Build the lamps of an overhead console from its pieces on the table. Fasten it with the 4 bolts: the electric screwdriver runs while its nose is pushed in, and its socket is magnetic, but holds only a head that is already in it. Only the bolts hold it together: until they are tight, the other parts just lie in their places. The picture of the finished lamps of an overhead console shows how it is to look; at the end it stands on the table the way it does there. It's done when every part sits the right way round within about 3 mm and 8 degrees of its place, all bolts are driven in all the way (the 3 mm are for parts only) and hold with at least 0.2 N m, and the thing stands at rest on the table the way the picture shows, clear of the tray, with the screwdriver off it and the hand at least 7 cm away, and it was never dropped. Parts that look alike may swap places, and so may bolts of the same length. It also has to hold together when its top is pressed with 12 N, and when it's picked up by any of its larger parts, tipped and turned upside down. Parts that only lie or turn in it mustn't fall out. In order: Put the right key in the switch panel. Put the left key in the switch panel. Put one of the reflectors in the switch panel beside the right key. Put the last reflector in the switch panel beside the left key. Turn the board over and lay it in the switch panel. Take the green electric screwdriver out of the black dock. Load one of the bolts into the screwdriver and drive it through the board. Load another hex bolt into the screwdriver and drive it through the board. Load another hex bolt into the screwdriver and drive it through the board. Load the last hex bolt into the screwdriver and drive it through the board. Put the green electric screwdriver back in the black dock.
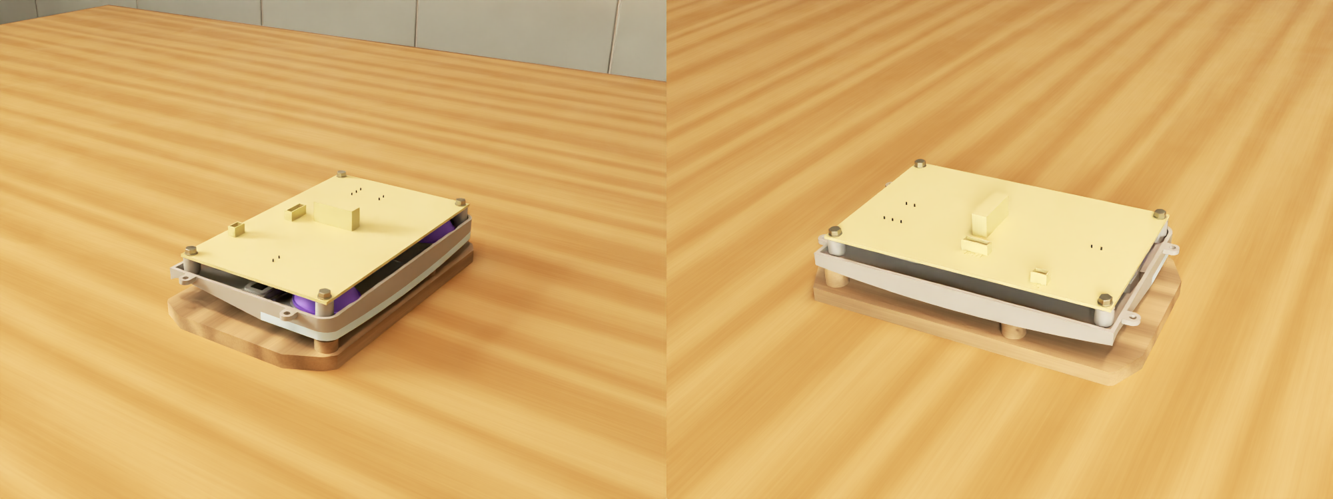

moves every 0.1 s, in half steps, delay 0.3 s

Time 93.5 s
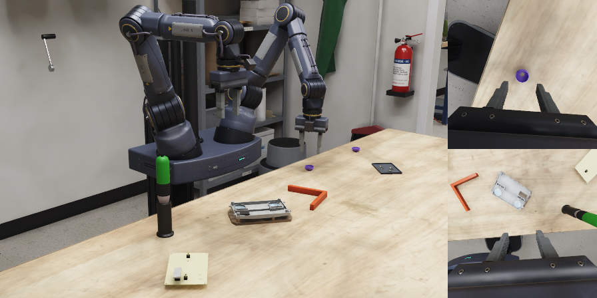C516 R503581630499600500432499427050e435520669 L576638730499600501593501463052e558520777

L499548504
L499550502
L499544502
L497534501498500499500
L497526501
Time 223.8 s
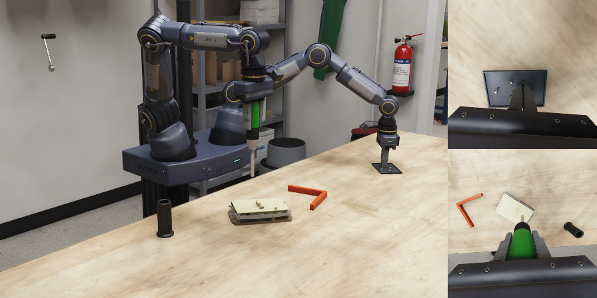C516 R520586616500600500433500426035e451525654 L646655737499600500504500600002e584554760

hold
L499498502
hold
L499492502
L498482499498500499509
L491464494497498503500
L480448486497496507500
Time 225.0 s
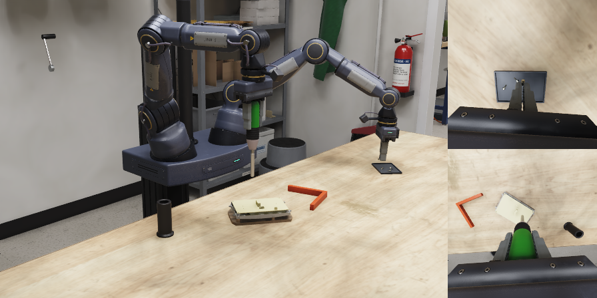C516 R520586616500600500433500426035e451525654 L642646734494600497501503600003e582550761

L408492427481480542500
L408492427481480542500
L407492424480480544500
R502496505 L409490425482480545500
R506498511 L411488426482480545500
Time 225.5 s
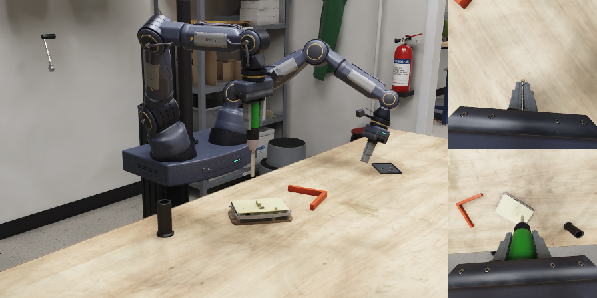C516 R520586616500600500433500426035e451525654 L620643715461590480481514597003e582551760

R518500524 L415486427481482542500
R529500535 L412488424481482542500
R543500549 L414488425481480542500
R553500562 L417488426482480540500
R560500571 L416488426483480543500
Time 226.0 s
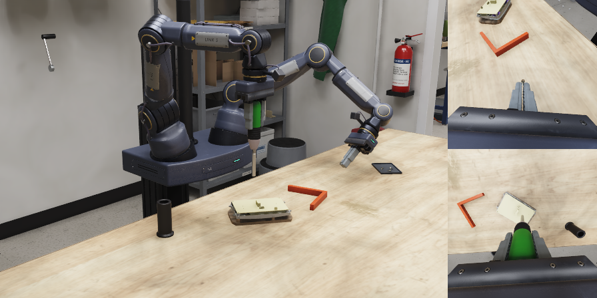C516 R522587618500600500432500426035e451525654 L598640696436565458459517590003e585556760

R562502572 L417488426483480543500
R559504569 L420488430481480542500
R561504574 L417486428481480542500
R560502571 L423488433483482536500
R559500569 L436490440489486528500
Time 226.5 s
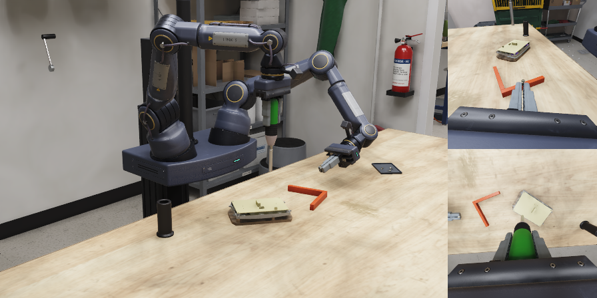C516 R535588633499600500432500426035e460526656 L576637676427531439439511579003e588563758

R551504561 L447494449493490519500
R540508550 L455496456496494511500
R526512532 L465498464
R512512513e515512495 L475498477
R501510503 L485498488
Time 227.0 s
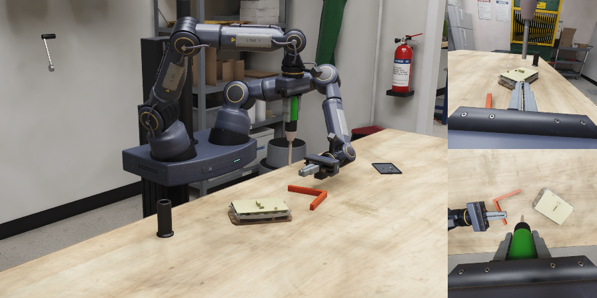C516 R551589651499600500432500426035e473528659 L559635660431502427427500569003e591576755

hold
hold
hold
hold
hold
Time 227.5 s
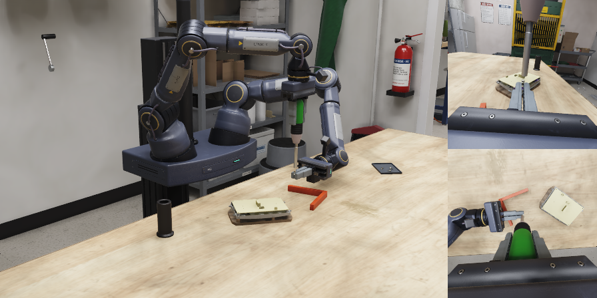C516 R555593655499600501433500426035e476530659 L553635654432500426426499568003e591578751

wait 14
R497498501
R497504501
R497508501
R497510501 L498498499
R497510501
R497510501
R499510502
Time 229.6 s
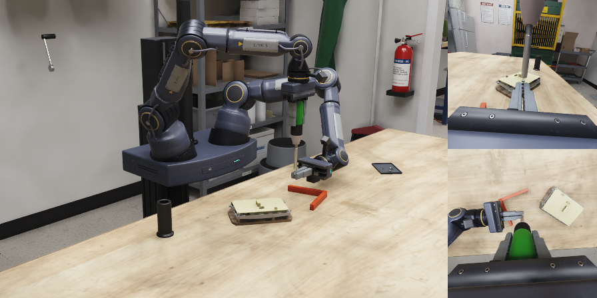C516 R555594655500600501432500426035e476530659 L554635654432500426426499568003e591578751

R500508500
R498506499
L496494500497500501500
hold
hold
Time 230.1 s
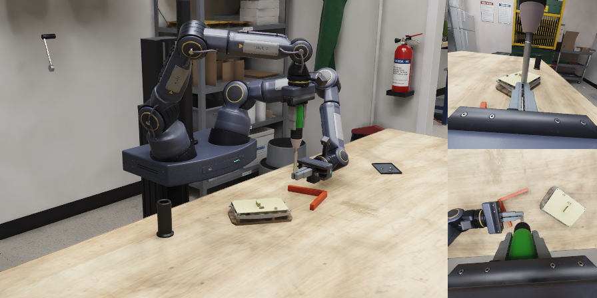C516 R555596655499600500432500426035e477530659 L554635654432501426426499568003e590578751

R499500502
R497494501 L497494501
R497492501
R496494499
R497496497
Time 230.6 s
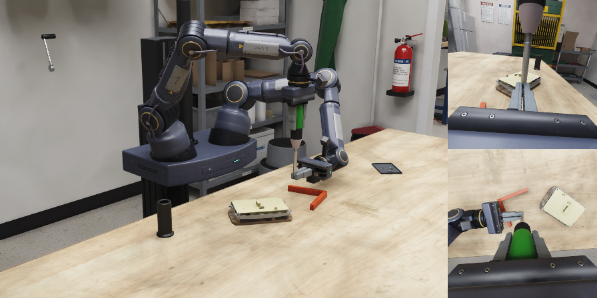C516 R554596655499600500432500426035e477530659 L553635654432500426426499567003e591578751

R497500497
hold
R497500501
R497500501
hold
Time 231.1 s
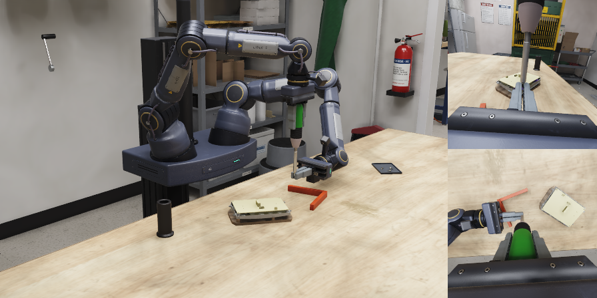C516 R554596654500600501433500426035e476530659 L553635654432500426426499568003e591578751

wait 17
R497500501500500500504 L499496502499500502504
R498498499
R496496499
hold
R497500501
R497502501
R497506501
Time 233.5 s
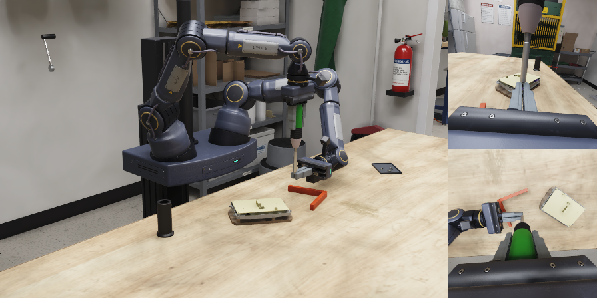C516 R554596654500600501433500426035e476530659 L553634654432499426426499568002e591578751

R497510501
R497512501
hold
L498494499497500501504
hold
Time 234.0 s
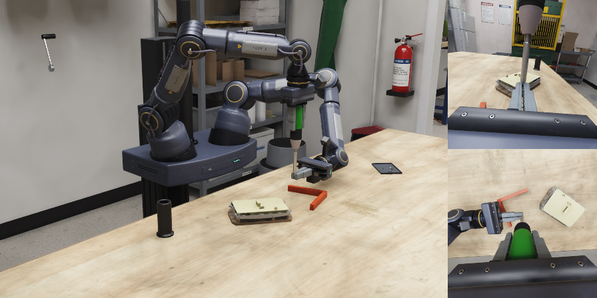C516 R554597654500600501433501426035e476530658 L554635654433500426426499567002e591578751

hold
L497494501500500500504
R496504500
hold
L497494501497500501500
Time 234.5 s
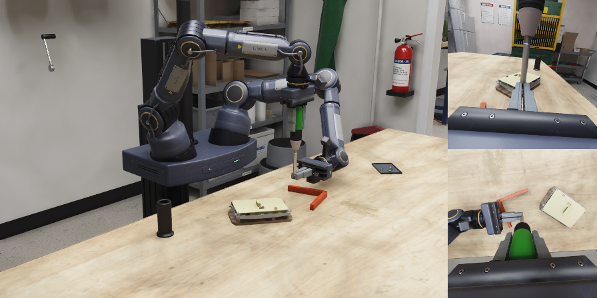C516 R554597654500600501433500426035e476530658 L554635654432500426426499568003e591578751

hold
hold
L500496500
hold
hold
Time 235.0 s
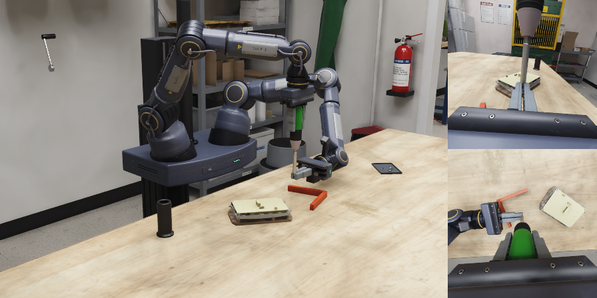C516 R554597654500600501433500426035e476530658 L553635654432500426426499568003e591578751

hold
hold
hold
hold
hold
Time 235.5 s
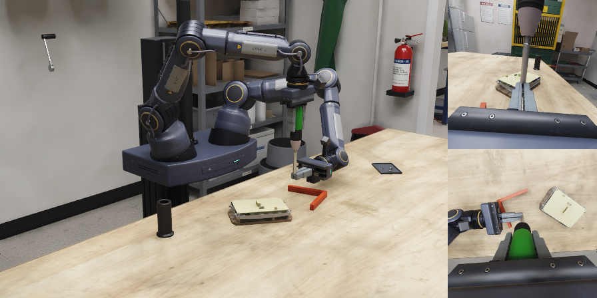C516 R554598654500600500433500426035e476530658 L553635654432500427427499568003e591578751

hold
hold
hold
hold
hold
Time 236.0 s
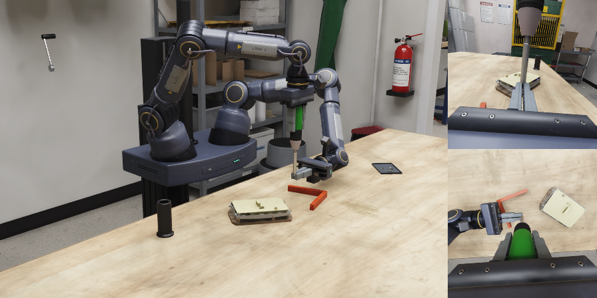C516 R554598654500600500433500426035e476530658 L554635654432500426427499568003e591578751

hold
hold
hold
hold
hold
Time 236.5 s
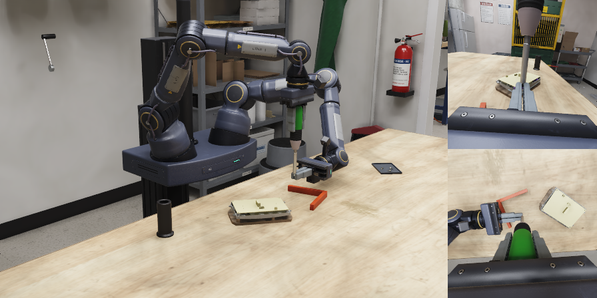C516 R554598654500600500433500426035e476530658 L554635654432500426427499568003e591578751

R497504503
R497504503
hold
hold
hold
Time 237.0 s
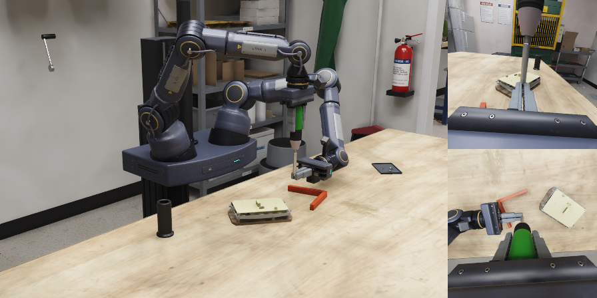C516 R554598654500600500433500426035e476530658 L553635654432500427427499568003e591578751

hold
hold
hold
hold
R497500501
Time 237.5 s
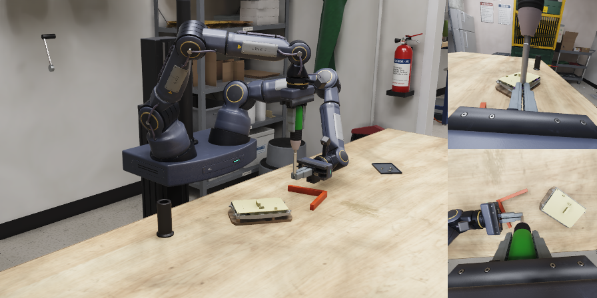C516 R554598654500600500433500426035e476530658 L554635654432500427427499568003e591578751

R497494501
R497492503 L497496501500500500514
L497498501500500500512
hold
R499498502
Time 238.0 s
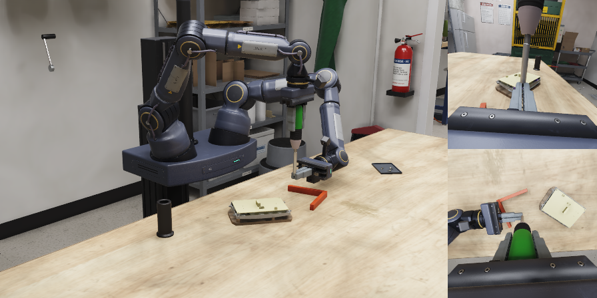C516 R554597654500600500432500426035e476530658 L553635654432500426426499568002e591578751

hold
hold
R497492501
R497484501
R489478496
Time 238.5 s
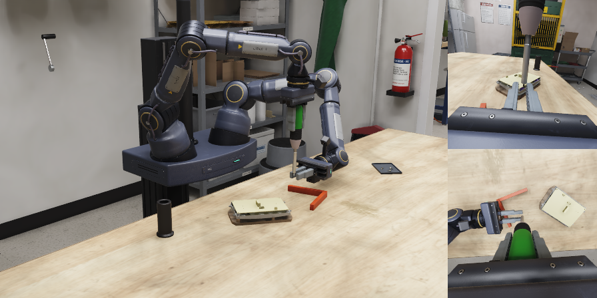C516 R554597654499600501433500426035e476530659 L553635654432500426426499568014e591578751

R474476490
R451482478
R431490468
R419500461 L494498498
R411502458 L488498493503500497500
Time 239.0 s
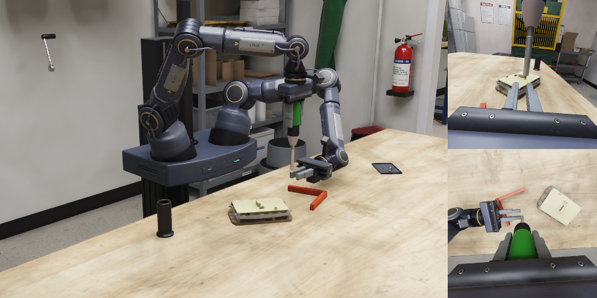C516 R551594653500600501433500426035e474529659 L553635654432500426426499568014e591578751

R409502458 L476498484507502494497
R410502460 L464500473511502489507
R409502459 L447500460515504484490
R409502458 L434498450518506481500
R419504461498500499500 L429498446519506480504
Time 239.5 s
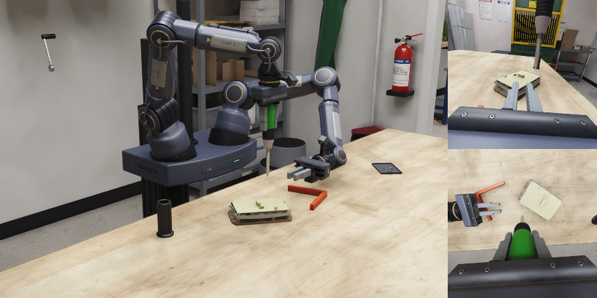C516 R530594643500600501432501426035e456523658 L550635652432504427427499568014e590577750

R429508467 L427498445520506478504
R444514478 L432500449519506480504
R465524486 L443506458517504483504
R479528494 L459516469511504487504
R492524499 L476528484507502492504
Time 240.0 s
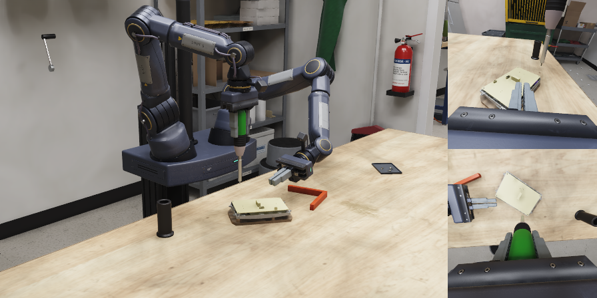C516 R510597633501600500433500426035e440519663 L533635638430527433431500572008e581567736

R497512501 L491532494503500497490
R499504502 L496528500
L499520502
L499512502
L499504502
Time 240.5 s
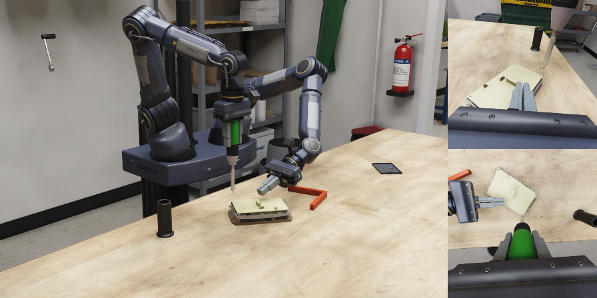C516 R506603631500600500433500426035e438519663 L526641632432538438432499574002e573564726

L499500502
hold
hold
hold
hold
hold
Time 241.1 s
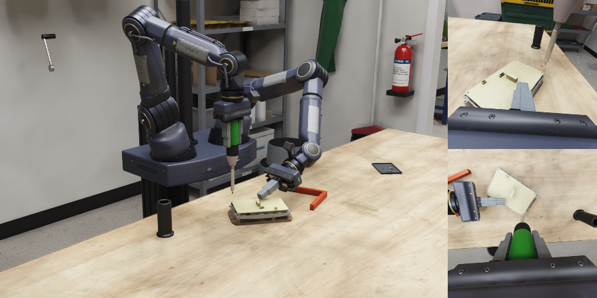C516 R506603631500600500433500426035e438519663 L526643632432537437432499574000e573567725

hold
L499502502
L499506502
L499510502
L499512502
L500514504
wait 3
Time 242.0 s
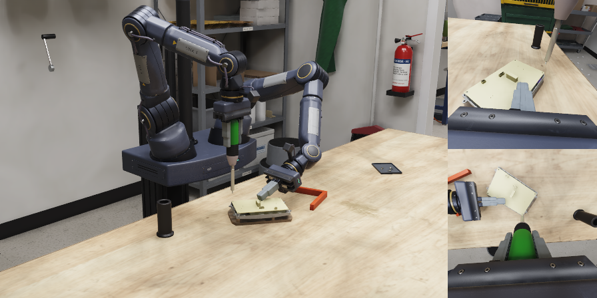C516 R506603631500600500433500426035e438519663 L526644632431536437432499574000e574568725

hold
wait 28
R499504502
R499512502
R499518502
R500520500
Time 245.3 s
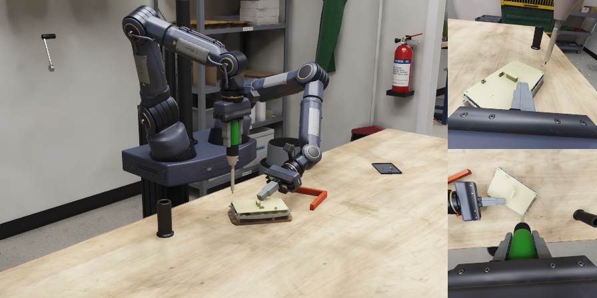C516 R506603631500600500433500426035e438519663 L526644632431536437432499574000e574569725

R499518502e504508484
R499514502
R499510502
R499506502
hold
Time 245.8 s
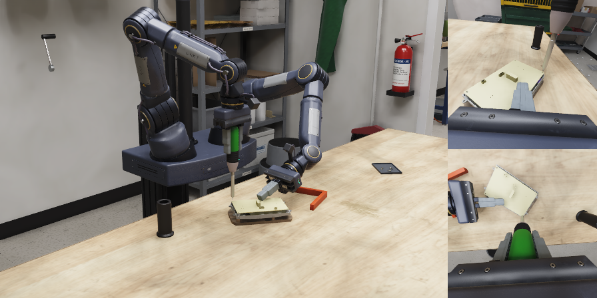C516 R506608631500600500432500426035e439520661 L526644632431536437432499574000e574569725

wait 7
R501498503
R501496503
R502496501
R502498501
R501498503
R499498504
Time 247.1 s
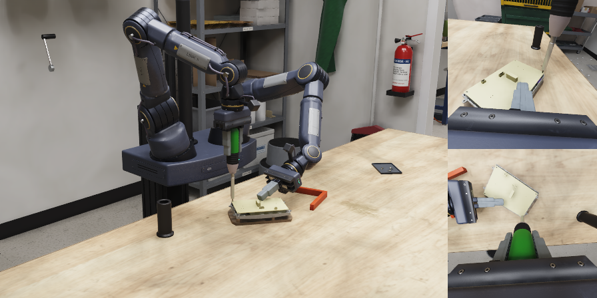C516 R506609631500600500433500426035e439521660 L526644632431535437432499574000e574569725

R497498503
R496496500
hold
R498496499
R501496498
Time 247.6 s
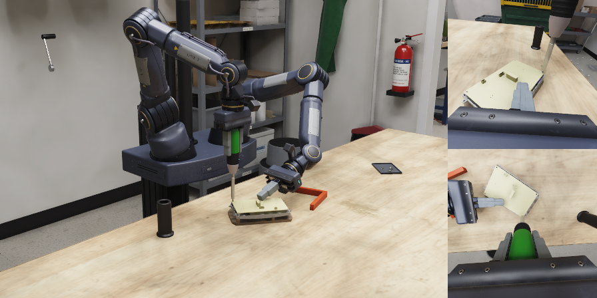C516 R506610631500600500433500426035e439521660 L526644632431536437432499574000e574569725

R503496499
R503498503499500502500
R502498505
R498498506
R496496505
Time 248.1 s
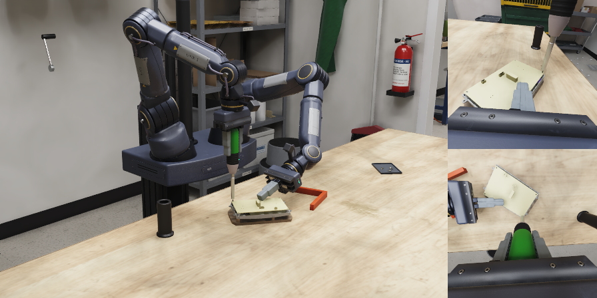C516 R506609630500600500432501426035e439521660 L526644632431536437432499574000e574569725

R495496502
R496496499
R498500499
hold
R499500502
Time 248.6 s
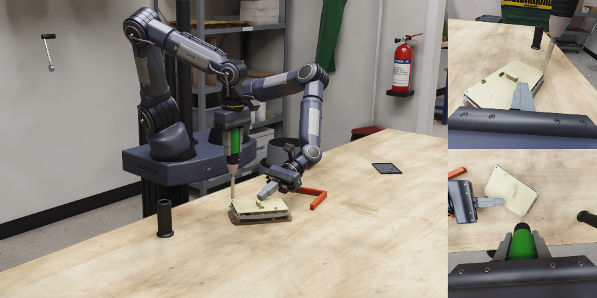C516 R506609631500600500433500426035e439521661 L526644632431536437432499574000e574569725

R499498502
hold
hold
hold
hold
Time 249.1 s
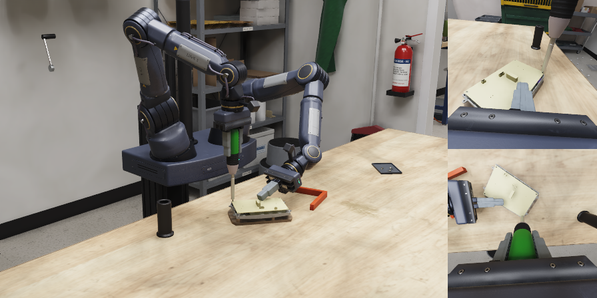C516 R506610631500600500432500426035e439521660 L526644632431536437432499574000e574569725

hold
R499498502
R499502502
R499506502
R499508502
R499508502
hold
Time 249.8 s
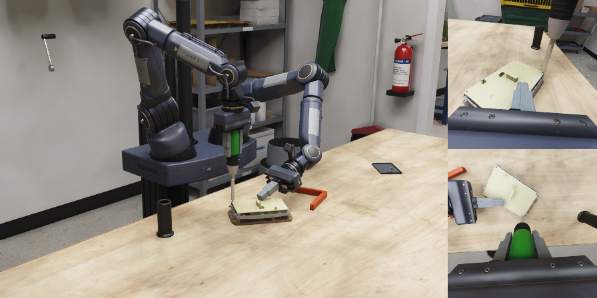C516 R506611631500600500432500426035e440521660 L526644632431536437432499574000e574569725

hold
R497506501
hold
hold
hold
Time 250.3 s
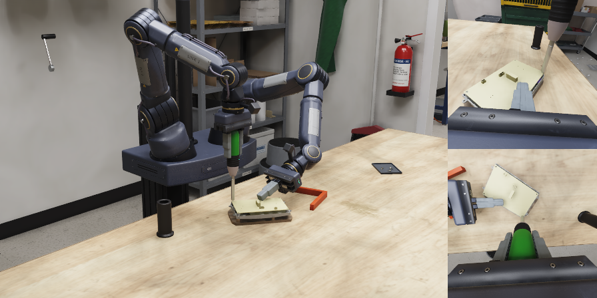C516 R506611631500600500433500426035e440521660 L526644632431536437432499574000e574569725

hold
hold
R497506501
hold
hold
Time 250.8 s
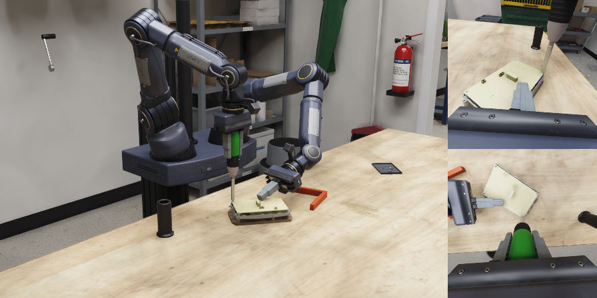C516 R506611631500600500433500426035e440521659 L526644632431536437432499574000e574569725

hold
hold
R499506502
hold
hold
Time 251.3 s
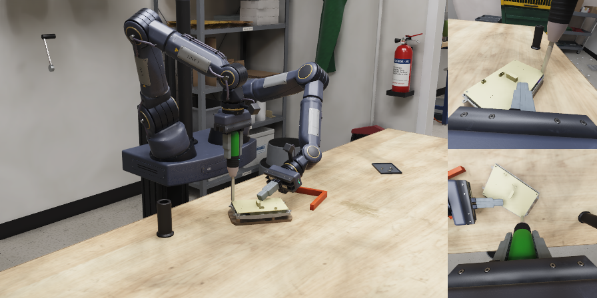C516 R506612631500600500433500426035e440521659 L526644632431536437432499574000e574569725

hold
R497506501
hold
hold
hold
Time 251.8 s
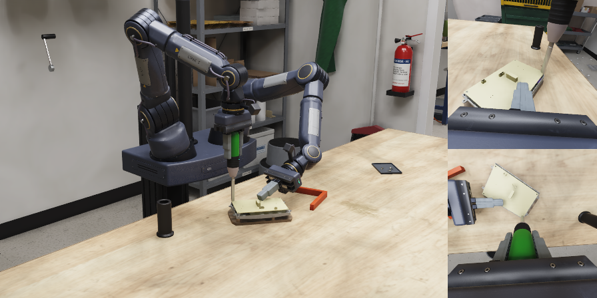C516 R506612631500600500433500426035e440521659 L526644632431536437432499574000e574569725

hold
hold
R497506501
hold
hold
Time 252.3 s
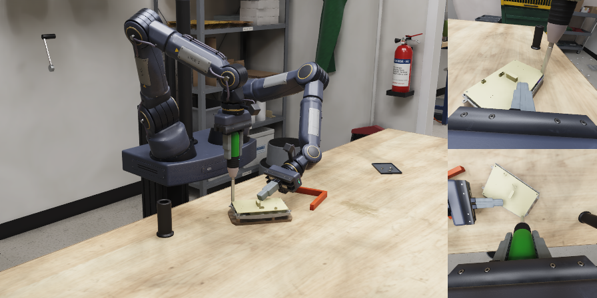C516 R506612631500600500433500426035e440521659 L526644632431536437432499574000e574569725

hold
R497506501
hold
hold
hold
